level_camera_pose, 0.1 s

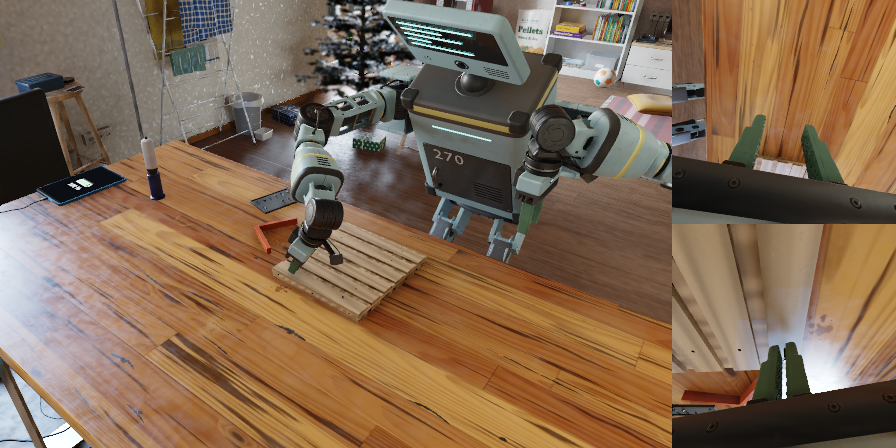R -100 775 1040, -37 90 24, -45 5 -89, 6. L 402 551 898, 0 100 1, -63 1 -78, 41. Base. Camera 818, 0 53 85, 100 -1 0
R475694510463590524455505411006 L601638475500600501437501422041 B500500500

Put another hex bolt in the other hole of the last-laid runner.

R475693510463590524455505411000 L601638475500600501437500422041
